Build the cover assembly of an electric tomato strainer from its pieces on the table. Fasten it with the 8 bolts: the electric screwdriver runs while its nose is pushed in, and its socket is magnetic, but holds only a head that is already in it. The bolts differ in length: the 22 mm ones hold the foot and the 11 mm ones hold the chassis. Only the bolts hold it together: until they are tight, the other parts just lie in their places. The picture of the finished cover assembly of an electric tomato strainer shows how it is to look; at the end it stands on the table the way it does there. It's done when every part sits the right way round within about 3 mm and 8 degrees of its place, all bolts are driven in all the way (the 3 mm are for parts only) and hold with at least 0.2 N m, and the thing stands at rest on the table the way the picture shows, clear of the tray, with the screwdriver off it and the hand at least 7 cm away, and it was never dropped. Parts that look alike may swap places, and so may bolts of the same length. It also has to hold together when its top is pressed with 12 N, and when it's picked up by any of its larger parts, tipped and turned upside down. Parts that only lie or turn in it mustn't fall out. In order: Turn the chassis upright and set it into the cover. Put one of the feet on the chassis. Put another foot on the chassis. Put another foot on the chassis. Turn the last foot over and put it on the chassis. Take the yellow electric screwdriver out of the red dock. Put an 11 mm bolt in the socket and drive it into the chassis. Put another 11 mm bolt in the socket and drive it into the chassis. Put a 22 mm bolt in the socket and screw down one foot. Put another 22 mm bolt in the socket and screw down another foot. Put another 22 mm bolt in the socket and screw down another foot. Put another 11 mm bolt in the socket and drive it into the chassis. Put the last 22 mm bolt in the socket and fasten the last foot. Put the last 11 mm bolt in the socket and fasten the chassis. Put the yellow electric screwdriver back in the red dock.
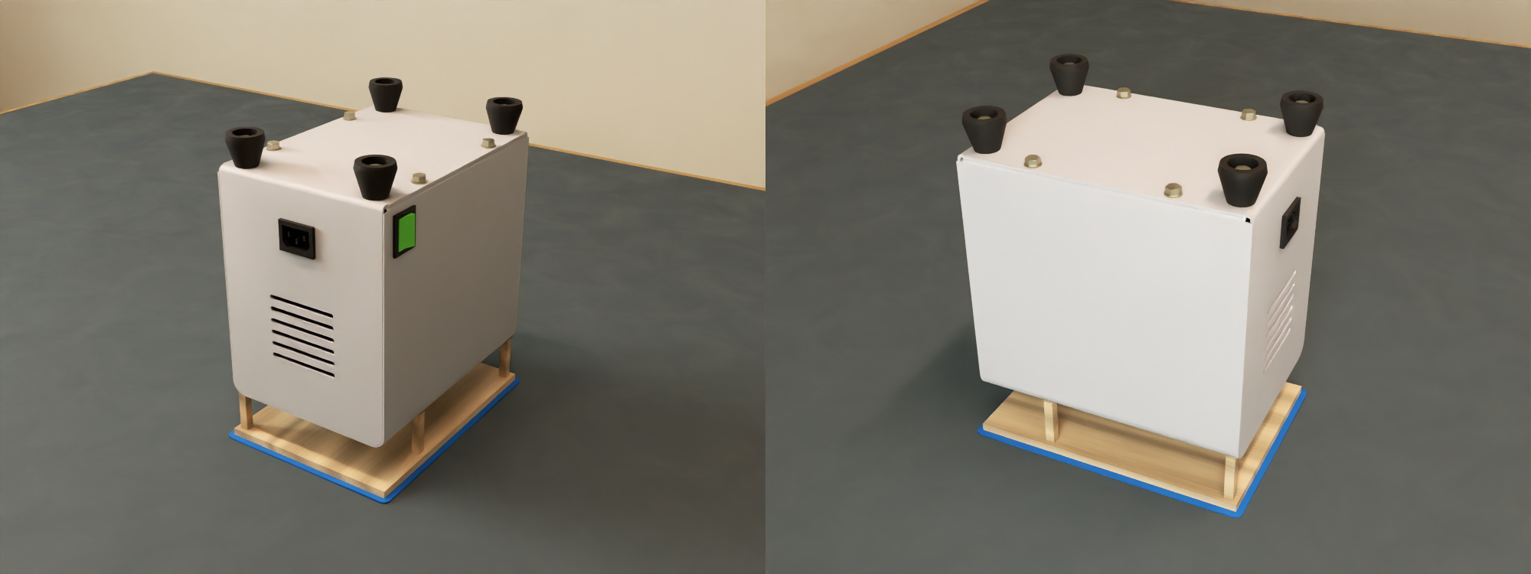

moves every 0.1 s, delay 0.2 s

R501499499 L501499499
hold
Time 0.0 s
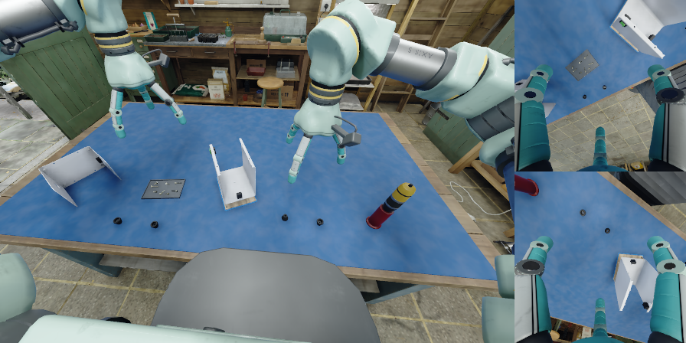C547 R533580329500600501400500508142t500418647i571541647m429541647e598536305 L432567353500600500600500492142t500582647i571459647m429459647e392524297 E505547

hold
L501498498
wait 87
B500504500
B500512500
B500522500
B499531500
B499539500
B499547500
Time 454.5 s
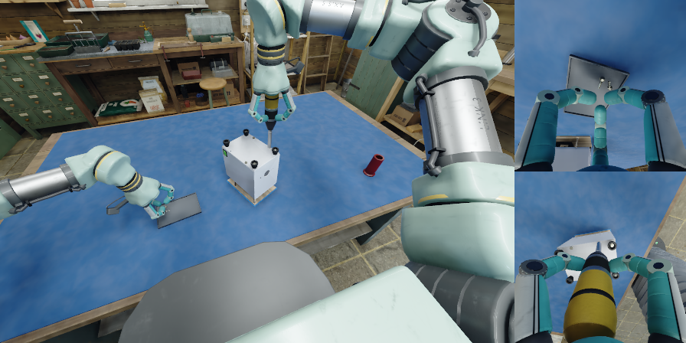C547 R511573362504600506507506400031t500469634i521509632m487509630e573522330 L421638331515598514404511527014t500515633i513493633m487493632e375564265 E481547

R502515501
hold
hold
hold
hold
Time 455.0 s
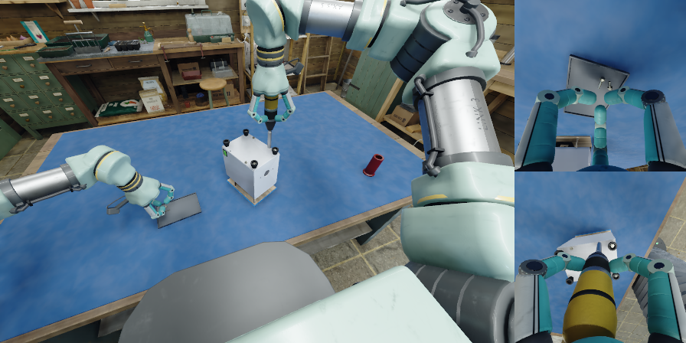C547 R511573363504600507507507400031t500469633i521509632m486510630e573522331 L421638331515598514404511527014t500515633i513493633m487493632e375564266 E481547

hold
hold
hold
hold
hold
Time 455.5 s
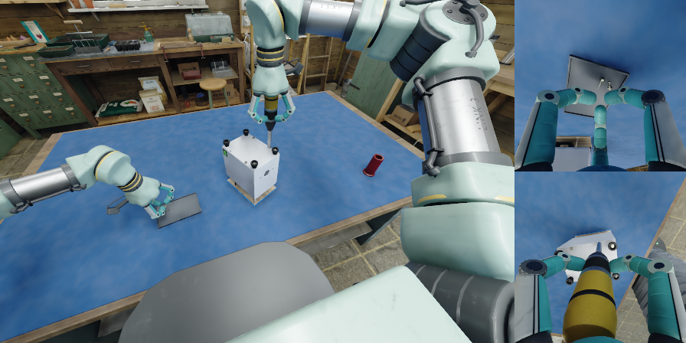C547 R511573363504600507507506400031t500469633i521509632m486509630e572522331 L421638331515598514404511527014t500515633i513493633m487493632e375564266 E481547

hold
hold
hold
hold
hold
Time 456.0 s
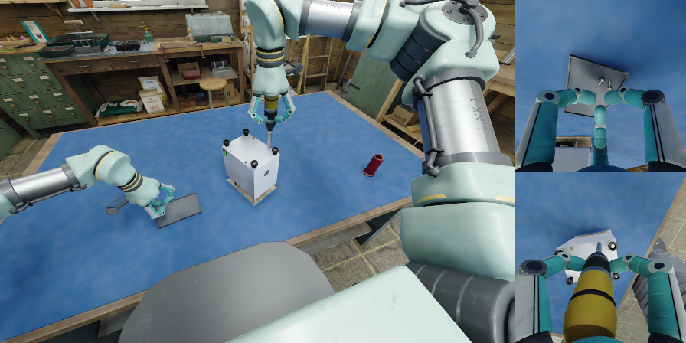C547 R511574363504600507507506400031t500469633i521509632m486509630e572522331 L421638331515598514404511527014t500515633i513493633m487493632e375564266 E481547

hold
hold
hold
hold
hold
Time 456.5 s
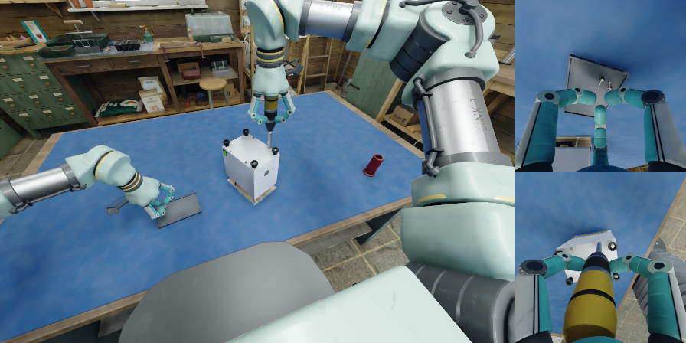C547 R511574363504600507507506400031t500469633i521509632m486509630e573522331 L421638331515598514404511527014t500515633i513493633m487493632e375564266 E481547

Rt500517491
hold
hold
hold
hold
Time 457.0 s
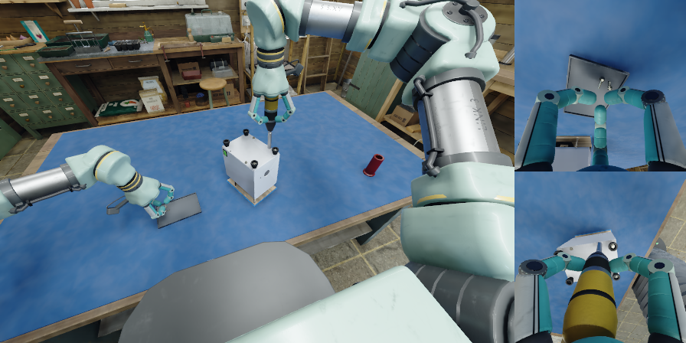C547 R511574363504600507507506400031t500469633i521509632m487510630e573522331 L421638331515598514404511527014t500515633i513493633m487493632e375564266 E481547

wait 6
L501501500
L500503501
L500508501
L499513501
L500516501
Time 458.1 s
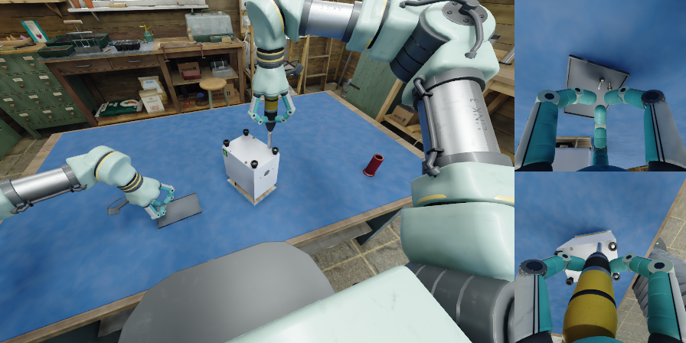C547 R511574363504600507507507400031t500469633i521509632m487510630e573522331 L421639331515598514404511527014t500515633i513493633m487493632e375564266 E481547

L500515501
L500511500
L500507500
hold
hold
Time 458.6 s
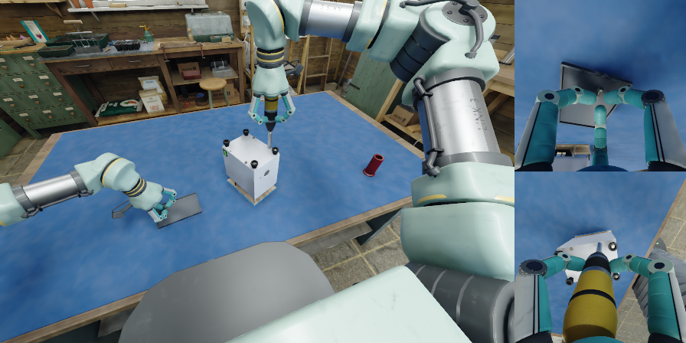C547 R511574363504600507507506400031t500469633i521509632m487510630e573522331 L421645331515598514404511527014t500515633i513493633m487493632e376567266 E481547

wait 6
L501500500
hold
L501501500
Lt500497499i497502499m502501500
Lt500494499i495503499m504502500
Lt500495500m504502500
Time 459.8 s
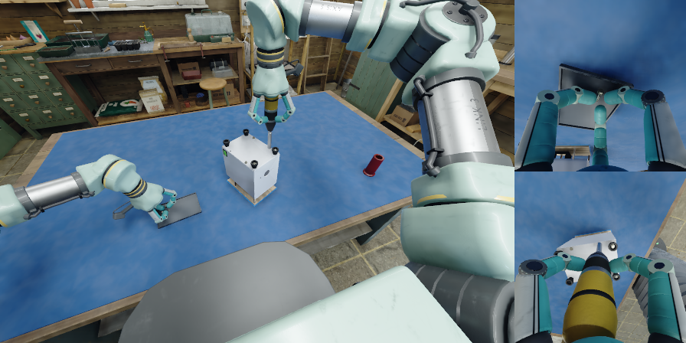C547 R511574363504600507507507400031t500469633i521509632m487510630e573522331 L421646331515598514404511527014t500515633i513493633m487493632e376568266 E481547

Lt500496500i496502500m504502500
Lt500496500i496502500m504502500
Lt500501500i501500500m504502500
Lt500501500i500500499m504502500
L500501499t500499499i497502498m502501499
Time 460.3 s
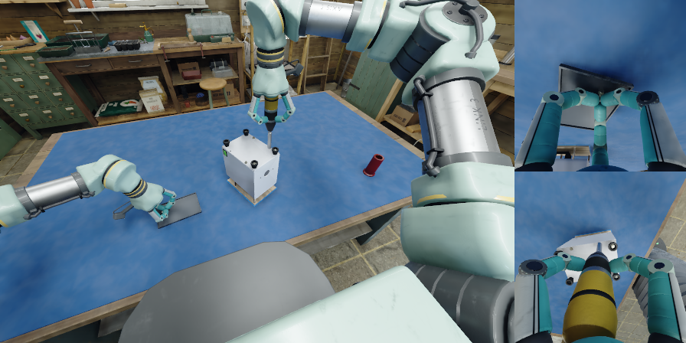C547 R511574363504600507507507400031t500469633i521509632m487510630e573522331 L421646331515598514404511527003t500509633i508494634m492496633e376568266 E481547

Lt500494496i492505494m506503494
Lt500490493i487508490m510506490
L501500500t500489493i486509489m511506490
L501501500
hold
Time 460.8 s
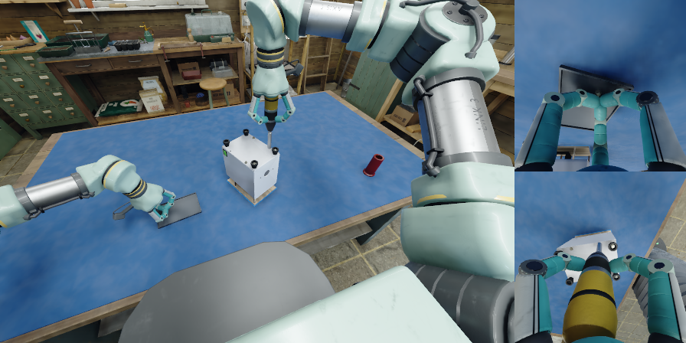C547 R511574363504600507507507400031t500469633i521509632m487510630e573522331 L421646331515598514404511527000t500508631i506496631m495498631e376568266 E481547

hold
Lm511506491
L501500498
L502500497
L502500495
L502501494
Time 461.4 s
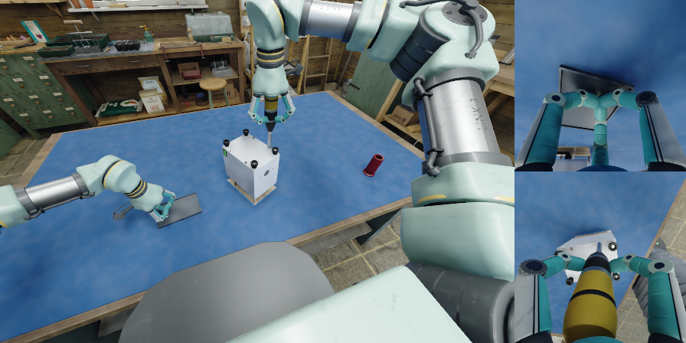C547 R511574363504600507507507400031t500469633i521509632m487510630e573522331 L421646331515598514404511527000t500507631i506495631m494498631e376568266 E481547

L502500495
R501498500500500500500 L500499500
L500499502
hold
Lt500491494
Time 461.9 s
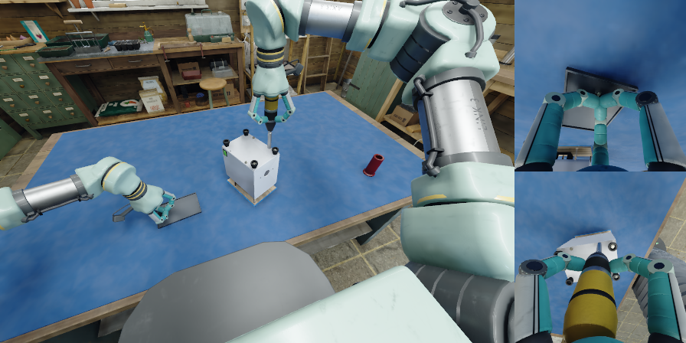C547 R511574363504600507507507400031t500469634i521510633m486510630e573522330 L421646330515598514404511527000t500507631i506495631m494498631e376568265 E481547

Rm514490489
hold
hold
hold
Ri479489486
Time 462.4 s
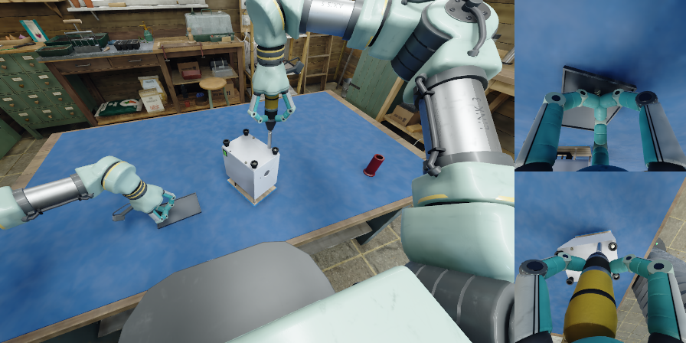C547 R511573362504600507507506400030t500470634i520510633m486510630e573521330 L421646330515598514404511527000t500507631i506495632m494497631e376568265 E481547

Lt500494495i491506492m508504493
Rm515491489 Lt500501499i499502498m501500498
Lt500506501i506498501m494496501
Ri480488486 Lt500507501i507497501m493495501
Lm494496502
Li504498501
hold
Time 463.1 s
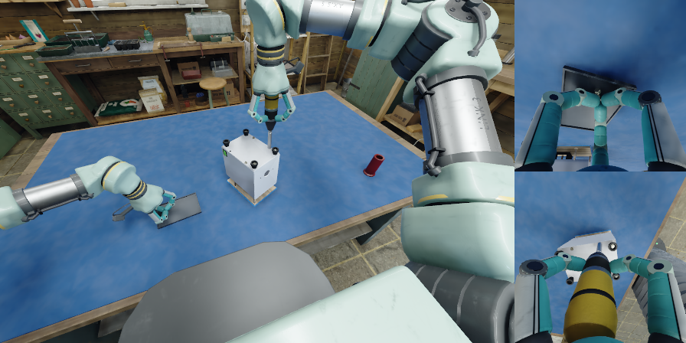C547 R511573362504600507507506400030t500470634i520510633m486510630e573521330 L421646330515598514404511527006t500512632i509494632m491495631e376568265 E481547

hold
Ri480488485
hold
L500497499
L500495499
L500490499
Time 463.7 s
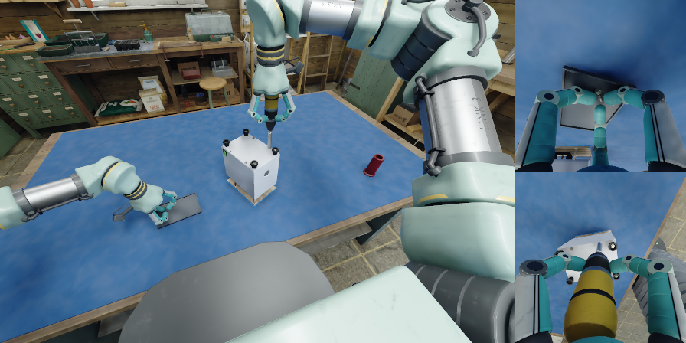C547 R511573362504600507507506400030t500470634i520510633m486510630e573521330 L421646330515598514404511527013t500515632i513492633m487493633e376568265 E481547

L501486499
L501478500
L501470501499500501500
L503457503498499503500
L507446505496498504500
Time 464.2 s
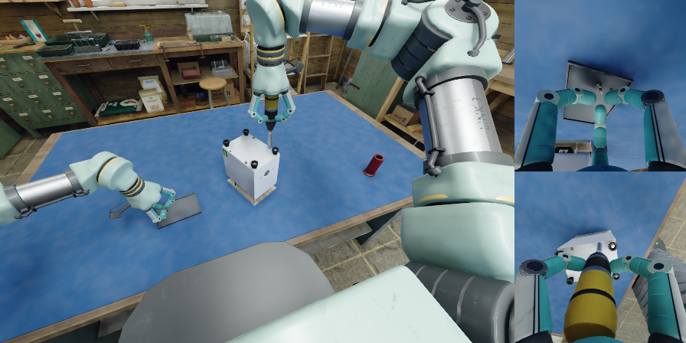C547 R511573362504600507507506400030t500470634i520510633m486510630e573521330 L421641330515598514404511527013t500515632i513492633m487493633e375566264 E481547

Ri480487485 L510438508494497506500
L512435511492496507500
Rm515492489 L513436512492496508500
L514437512492496507500
L513445510494497506500
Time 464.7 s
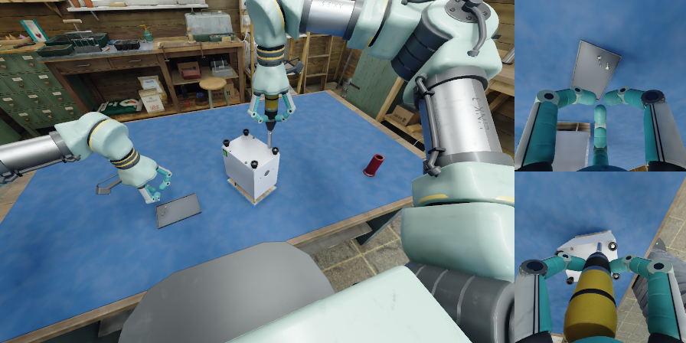C547 R511573362504600507507506400030t500470634i520510633m486510630e573521330 L424618333508599507403506523013t500515632i513492633m487493633e379552270 E481547

L512456509496498504500
L510475506
L507491503
hold
L501502499
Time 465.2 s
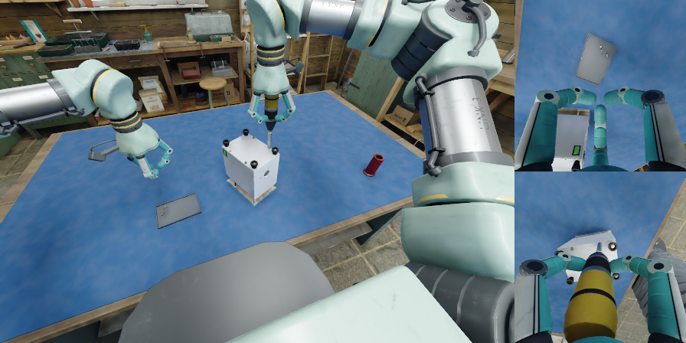C547 R511573362504600507507506400030t500470634i521510633m486510630e573521329 L429600337501600500402501520013t500515632i513492633m487493633e389537277 E481547

hold
hold
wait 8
Ri480486485
L499497498
Rt500517491 L496496495
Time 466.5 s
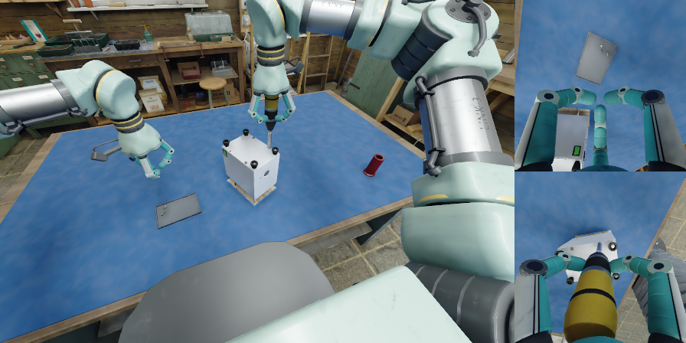C547 R511573362504600507507506400030t500470634i521510633m487510630e573521329 L429601337501600500402501519013t500515632i513492633m487493633e390537278 E481547

L492507492502498499500
L488527488504496497500
Rm516492489 L486546487507495495500
L486557487508494494500
L488560487509494493500e474545478
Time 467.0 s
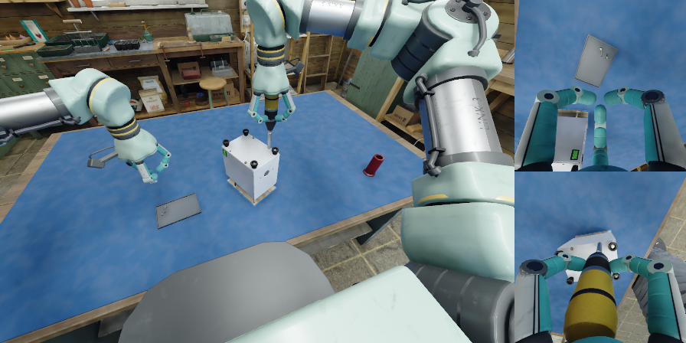C547 R511573362504600507507506400030t500470634i521510633m487510630e573521329 L426605334502600503401502517013t500515632i513492633m487493633e386539276 E481547

Re498503502 L490560487508494493500
L492555488507495494500
R501503499 L495549491505496496500e490536486
L497535495
Ri478489484m512491489 L498524498
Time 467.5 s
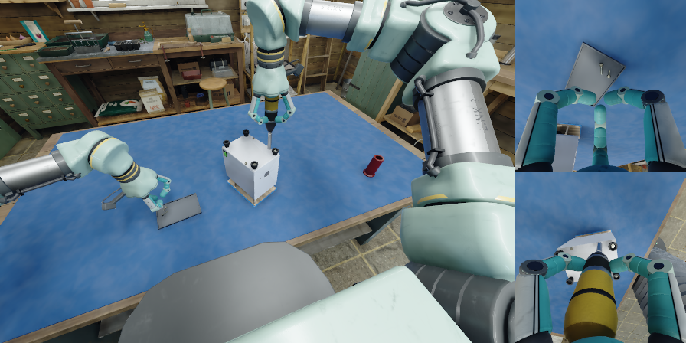C547 R511574362504600507507506400031t500470634i522509633m488511630e573522330 L422631330511598515401510509013t500515632i513492633m487493633e376558266 E481547

Ri474494485m507486491 L499514498
hold
Ri475493484m509486490
hold
Rm511486489
